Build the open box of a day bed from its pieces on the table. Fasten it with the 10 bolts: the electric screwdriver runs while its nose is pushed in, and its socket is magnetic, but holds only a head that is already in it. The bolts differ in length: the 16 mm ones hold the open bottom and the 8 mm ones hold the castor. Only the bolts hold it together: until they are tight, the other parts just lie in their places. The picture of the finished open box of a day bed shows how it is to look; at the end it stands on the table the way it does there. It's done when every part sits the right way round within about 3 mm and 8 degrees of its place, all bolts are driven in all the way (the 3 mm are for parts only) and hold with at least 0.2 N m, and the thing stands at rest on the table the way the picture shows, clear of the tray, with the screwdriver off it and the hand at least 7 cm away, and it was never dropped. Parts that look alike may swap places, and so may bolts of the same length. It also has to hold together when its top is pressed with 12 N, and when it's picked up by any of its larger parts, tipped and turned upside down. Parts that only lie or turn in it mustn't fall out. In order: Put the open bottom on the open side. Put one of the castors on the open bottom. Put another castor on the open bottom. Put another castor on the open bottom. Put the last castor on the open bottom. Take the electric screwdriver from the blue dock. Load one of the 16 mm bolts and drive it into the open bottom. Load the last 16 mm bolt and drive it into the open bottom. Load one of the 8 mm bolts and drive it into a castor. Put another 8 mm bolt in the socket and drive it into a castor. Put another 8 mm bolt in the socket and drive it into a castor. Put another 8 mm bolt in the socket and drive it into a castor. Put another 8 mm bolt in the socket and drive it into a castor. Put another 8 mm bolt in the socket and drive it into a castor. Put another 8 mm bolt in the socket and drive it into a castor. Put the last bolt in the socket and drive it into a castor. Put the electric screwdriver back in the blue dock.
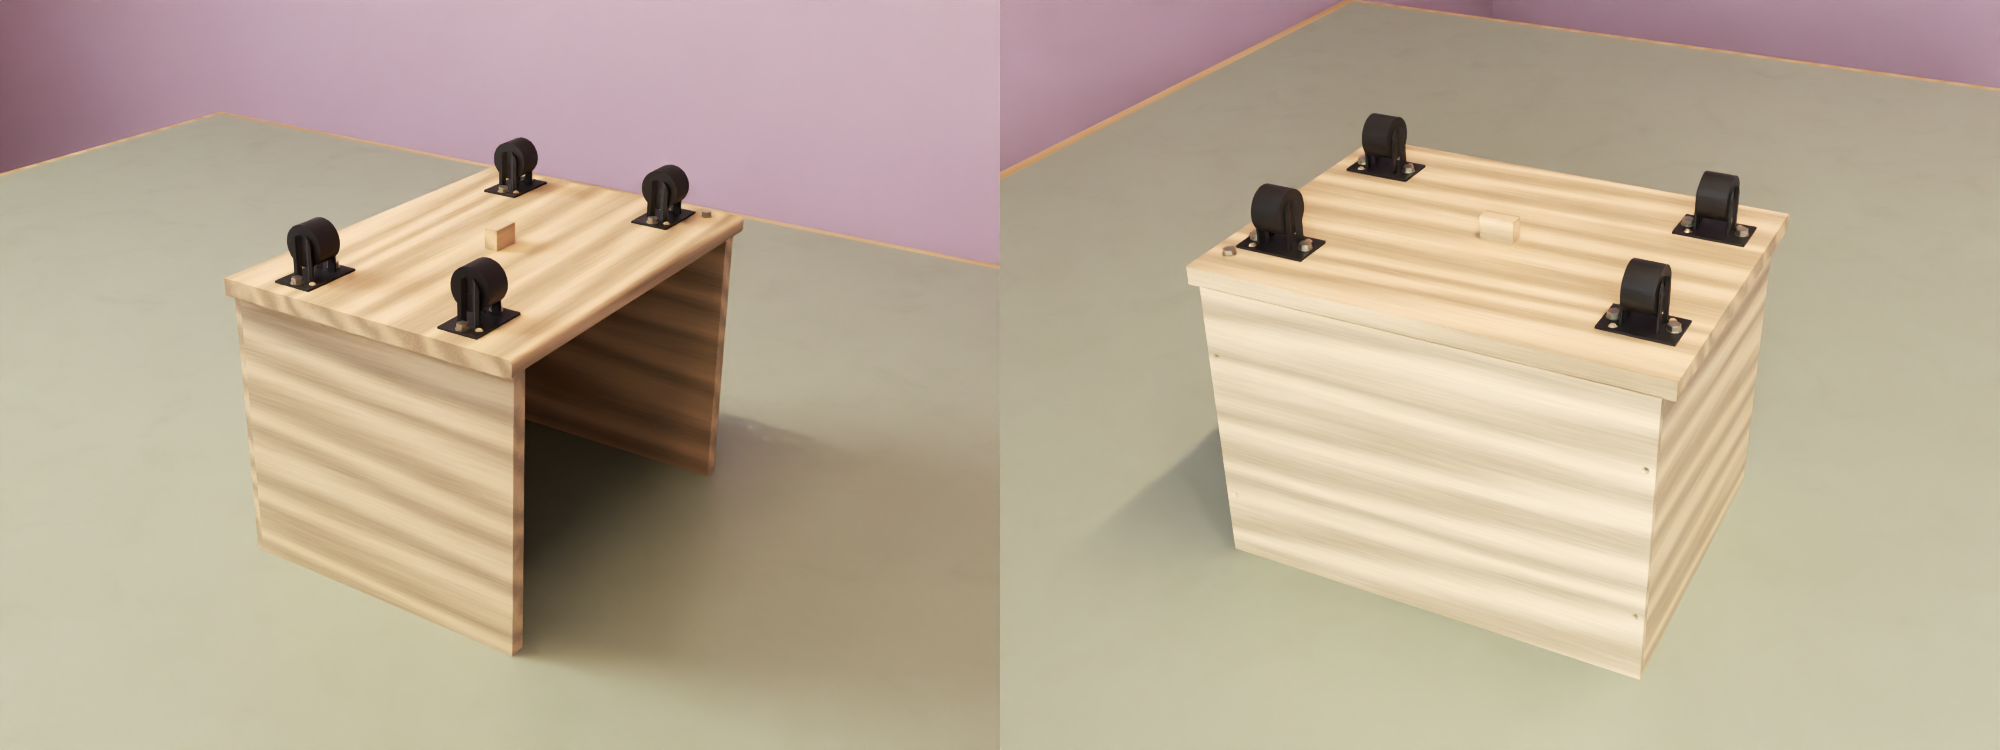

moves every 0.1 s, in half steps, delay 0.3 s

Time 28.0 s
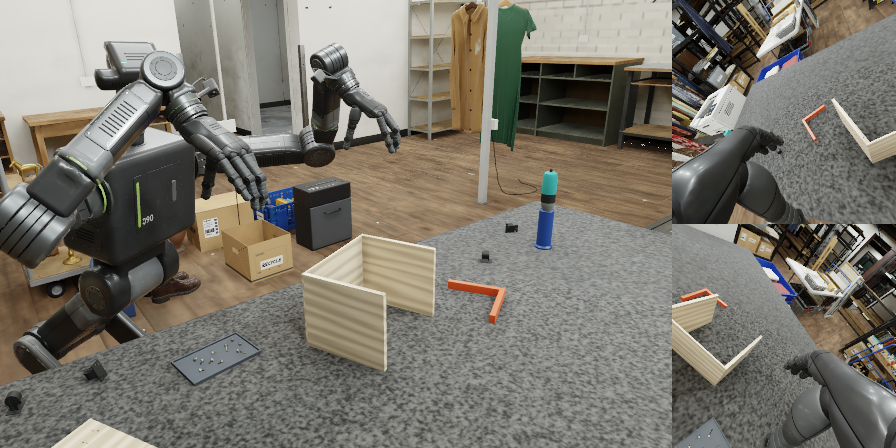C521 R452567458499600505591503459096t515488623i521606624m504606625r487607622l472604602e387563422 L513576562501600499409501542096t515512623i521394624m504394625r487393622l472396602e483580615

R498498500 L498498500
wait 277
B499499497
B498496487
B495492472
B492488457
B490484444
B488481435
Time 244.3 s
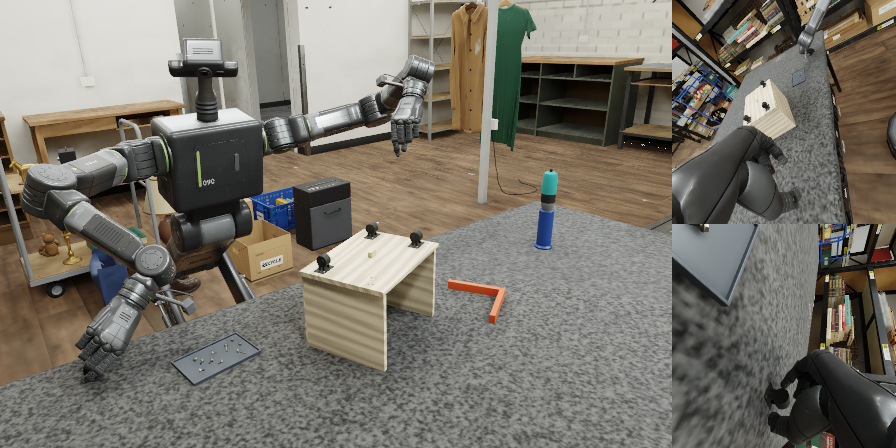C521 R377645454434574492515502401021t515522624i515573626m506543573r490541563l479539557e343577514 L546587597499600498542502591022t515479624i515428626m507456574r490460566l478461559e529567678

R487490499509500441500t500499500r500499501
R490490500511500438500t500498500i500501500
R490490500511500438500r500499501
R490492500510500442500i500501500
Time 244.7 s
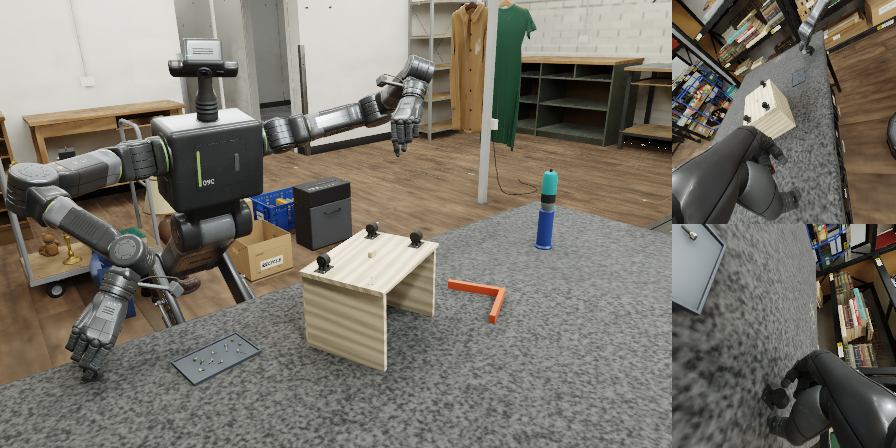C521 R376645454456590495516503401023t515520624i515574626m506543574r490541565l478539559e333576517 L546587597499600498542502591022t515479624i515428626m507456574r490460566l478461559e529567678

R490494500506500456500
R494494499505500468500
hold
hold
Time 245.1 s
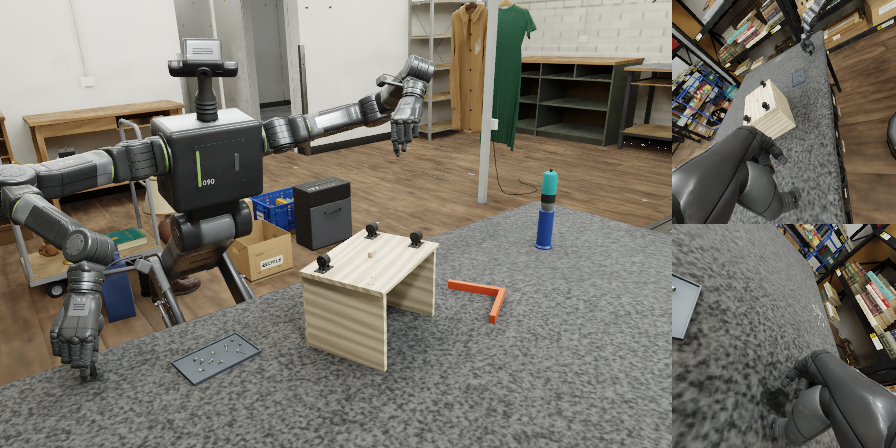C521 R376645454493600502517503401026t515519624i515575626m506543574r490540566l478539560e318578524 L546587597499600498542502591022t515479624i515428626m507456574r490460566l478461559e529567678

hold
hold
hold
hold
hold
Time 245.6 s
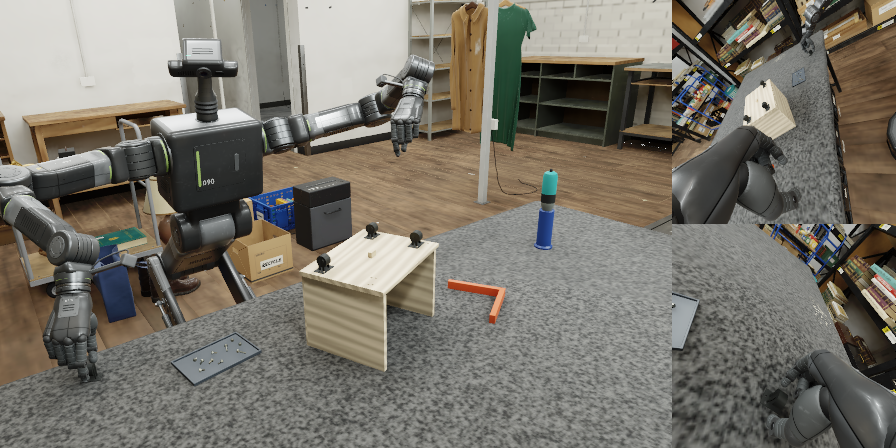C521 R375645454503600503517503402026t515518624i515575626m506543574r490540566l479539560e314579527 L546587597499600498542502591022t515479624i515428626m507456574r490460566l478461559e529567678

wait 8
Rt500501500i500499500
R498496500500502500500
Rt500505500i500494500
hold
Rt500504500i500494499
Rt500503500i500494499
Rt500503500i500495500
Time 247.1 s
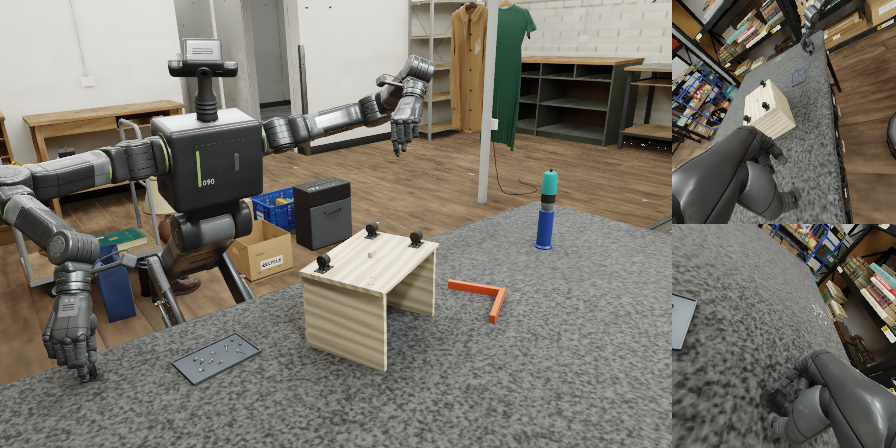C521 R375645454503600503516503401021t515521624i515572626m506543574r490540566l479539560e314579527 L546587597499600498542502591022t515479624i515428626m507456574r490460566l478461559e529567678

Rt500503500
Rt500504500i500496500
Ri500495500
Rt499504500i500495500
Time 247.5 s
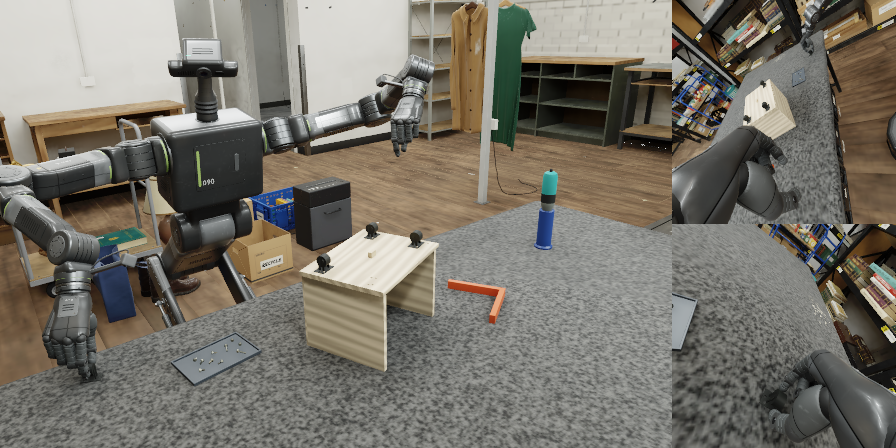C521 R375645454503600503516503401014t515525624i516566625m506543574r490540566l479539560e314579527 L546587597499600498542502591022t515479624i515428626m507456574r490460566l478461559e529567678

Rt499500500i500499500
Rt500505499i501495498r500500499l500500499
Rt501510497i501490496m500500497r500500497l500500497
Rt502514496i502487495l501500497
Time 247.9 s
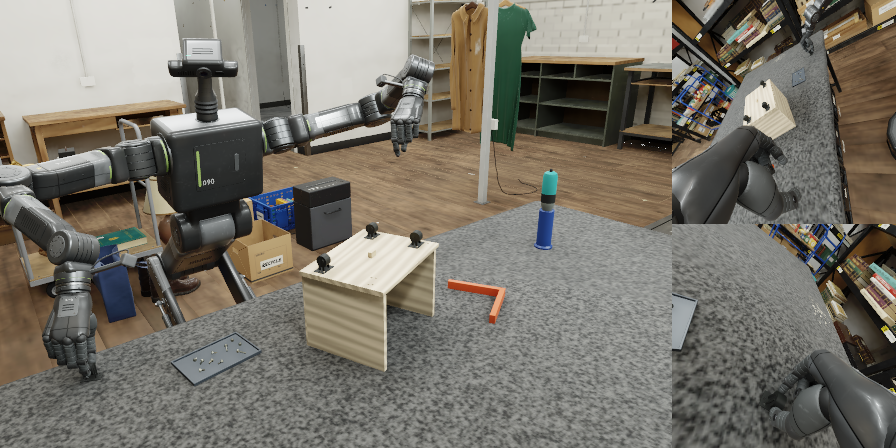C521 R375645454503600503516503401010t515528624i515562626m506543574r490540566l479539560e314579527 L546587597499600498542502591022t515479624i515428626m507456574r490460566l478461559e529567678

Ri502488496m500500497r500500497
Rt501514496i502488496m500500497r500500497l501501498
Rm500500497l500500498
Rm500500497r500500497l500500498
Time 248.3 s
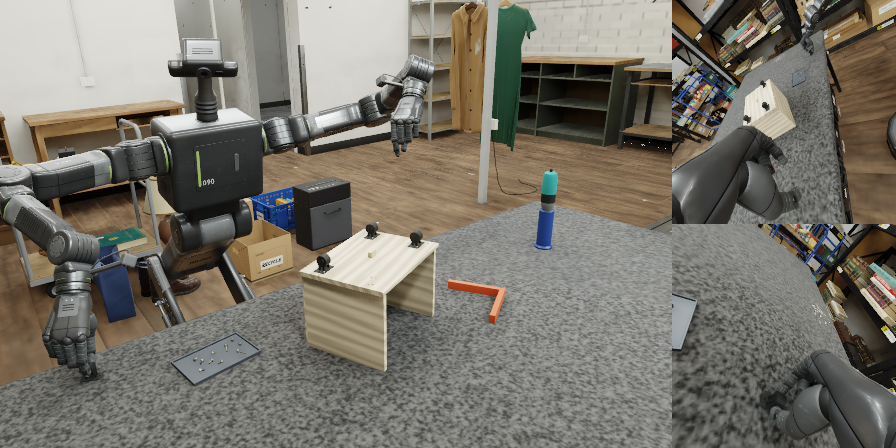C521 R375645454503600503516503401008t515529624i516561625m506543571r490540563l479539557e314579527 L546587597499600498542502591022t515479624i515428626m507456574r490460566l478461559e529567678

Rm500500497r500501497l500500498
Rm500500497l500501498
Rm500500497r500501497l500501498
Rt502514496m500500497l500501498
Rm500501498r500501498
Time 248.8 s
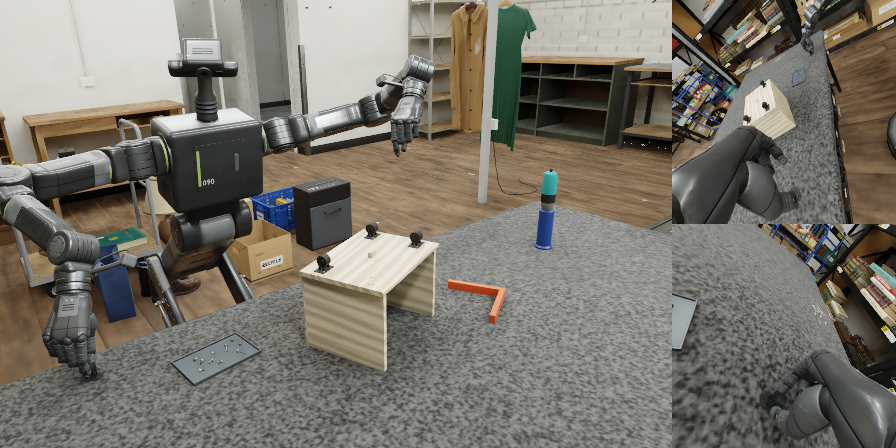C521 R375645454503600503516503401008t515529624i516561625m506544567r490540560l479540554e314579527 L546587597499600498542502591022t515479624i515428626m507456574r490460566l478461559e529567678

Rm500501498l500501499
Rm500501499r500501499
Rr500501499
hold
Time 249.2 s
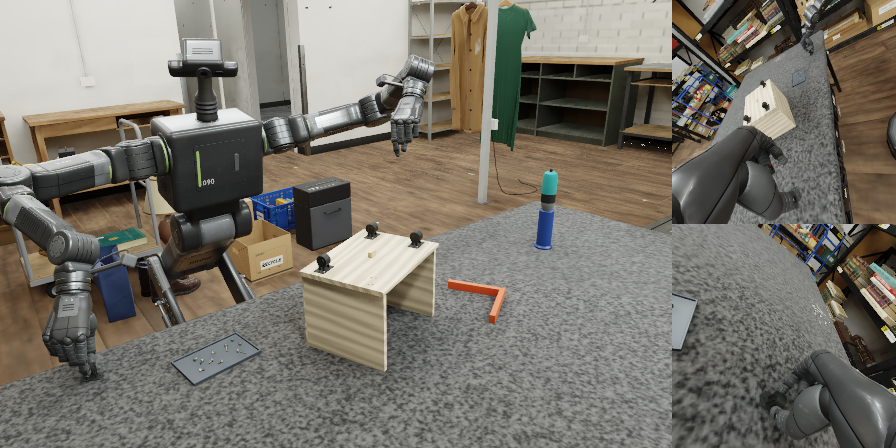C521 R375645454503600503516503401008t515529624i516561625m506544564r490541557l478541552e314579527 L546587597499600498542502591022t515479624i515428626m507456574r490460566l478461559e529567678

R500496500
R502486502
R507474505
R522458514500496500500e504484499
R540448524500492500500
R567444532500486500500
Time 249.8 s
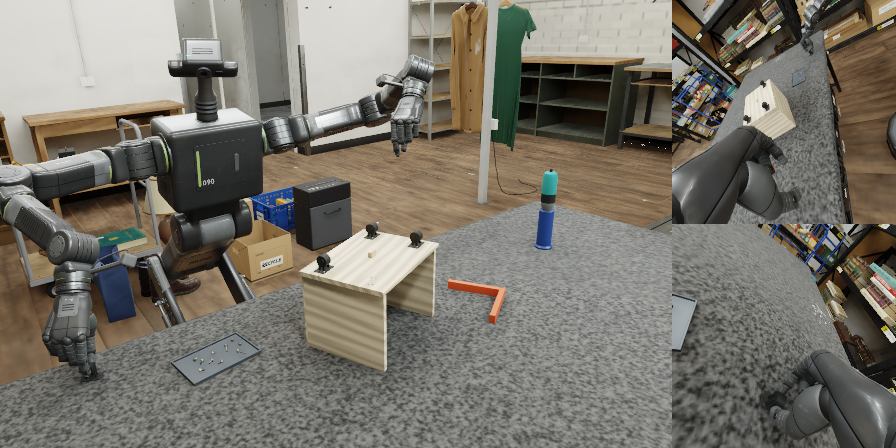C521 R375644453503600503516503401009t516529624i516561625m506545563r490543556l478542551e314579527 L546587597499600498542502591022t515479624i515428626m507456574r490460566l478461559e529567678

R585452538500482500500
R595456540500480500500
R598456541500480500500
R596456542500480500500e548476477
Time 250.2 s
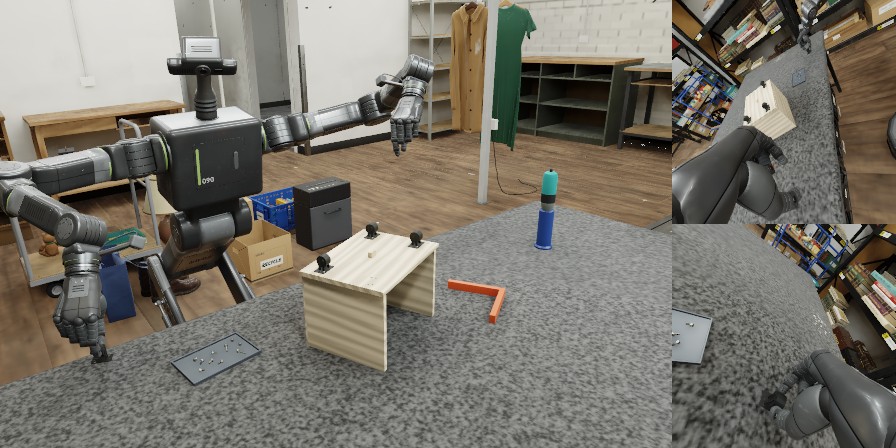C521 R382635457503600503521503402009t516529624i516561625m506545563r490543556l478542551e315576526 L546587597499600498542502591022t515479624i515428626m507456574r490460566l478461559e529566679

R594456542500482500500
R594456542500482500500
R594458542502480500500
R596456542502480498500
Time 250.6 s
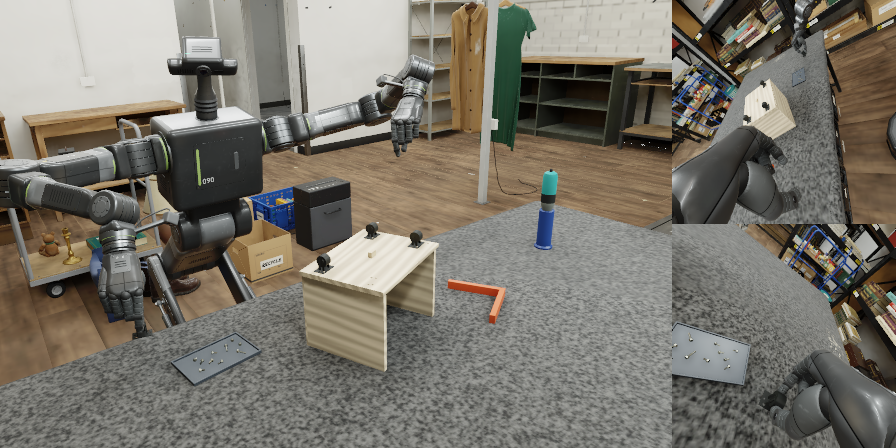C521 R401628464502600504534503406009t516529624i516561625m506545563r490543556l478542551e323573522 L546587597499600498542502591022t515479624i515428626m507456574r490460566l478461559e529566679

R596454544500480498500
R596454542500482500500e571472486
R595456540500480500500
R595456540500480500500
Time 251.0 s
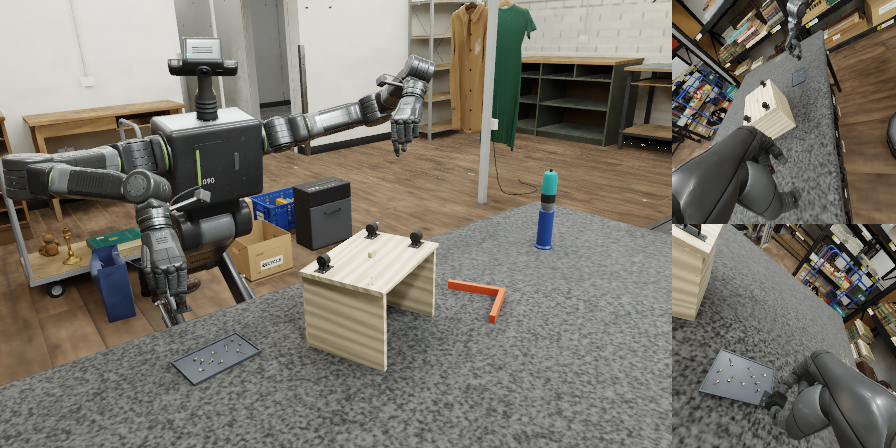C521 R419620472502600505545503411009t516529624i516561625m506545563r490543556l478542551e334569518 L546587597499600498542502591022t515479624i515428626m507456574r490460566l478461559e529566679

R592458543500480498500
R592458545500482498500
R590458543500482498500
R591458541500480500500
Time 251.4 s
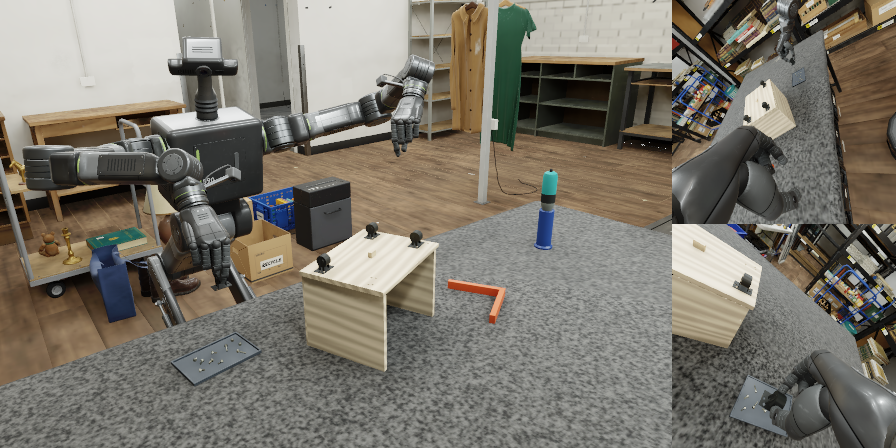C521 R438611479501600505557503418009t516529624i516561625m506545563r490543556l478542551e348564515 L546587597499600498542502591022t515479624i515428626m507456574r490460566l478461559e529566679

R591456539500480500500e582476510
R591456539500480498500 Le500498498
R591456539500482498500
R591452541500480498500
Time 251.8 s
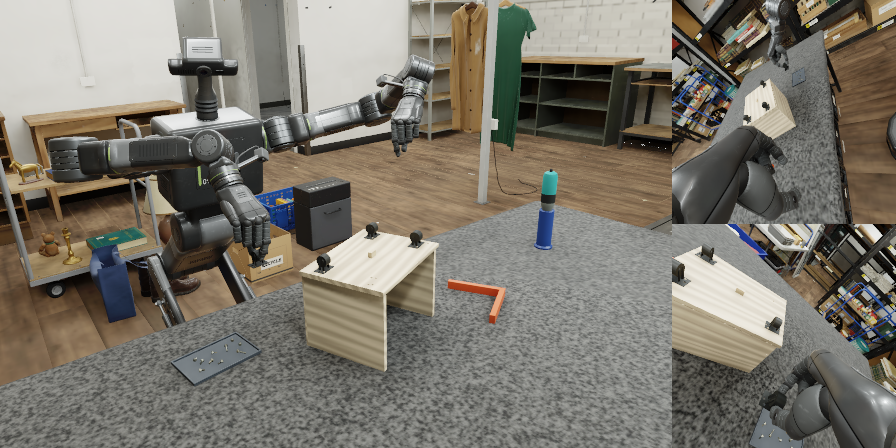C521 R456604487501600505566503425009t516529624i516561625m506545563r490543556l478542551e363560515 L546587597499600498542502591022t515479624i515428626m507456574r490460566l478461559e529566679

R592460543500480500500
R591464539500482498500
R590466537500482498500
R571474531500486498500
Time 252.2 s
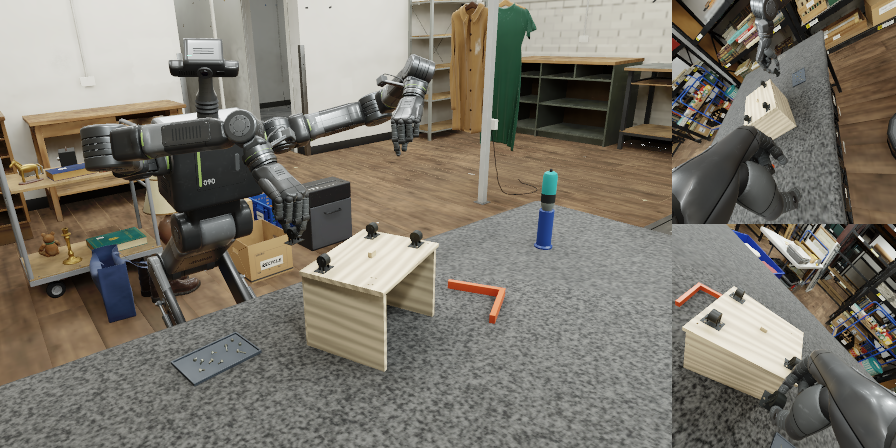C521 R474596494500600505576503435009t516529624i516561625m506545563r490543556l478542551e379556519 L546587597499600498542502591022t515479624i515428626m507456574r490460566l478461559e529566679

R550484523500490498500
R523490511498496498500
hold
hold
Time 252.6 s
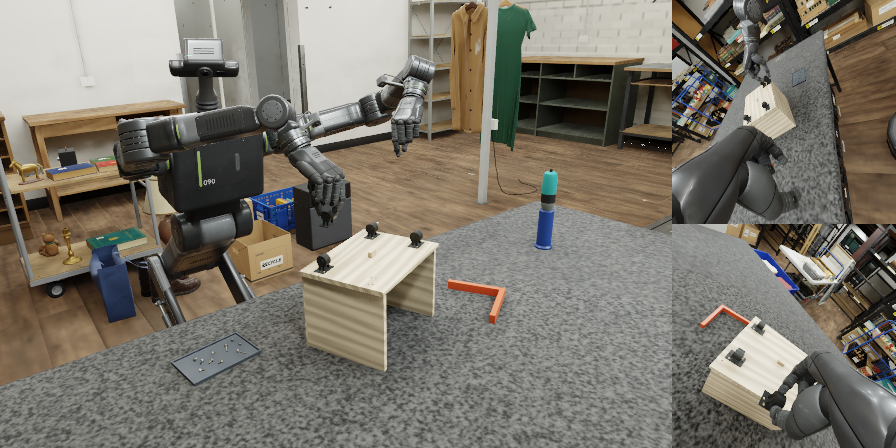C521 R492590501500600505583503444008t516530624i516561625m506545563r490543556l478542551e395555526 L546587597499600498542502591022t515479624i515428626m507456574r490460566l478461559e529566679

R496498501
hold
hold
B505498500
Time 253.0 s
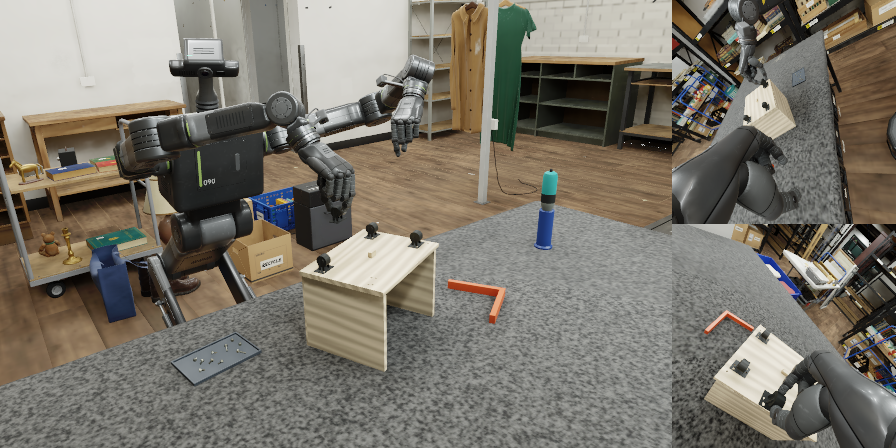C521 R495589502500600504584502446008t516530624i516561625m506545563r490543556l478542551e399555527 L546587597499600498542502591022t515479624i515428626m507456574r490460566l478461559e529566679

B515494500
B528489499
B540485498
B549481498
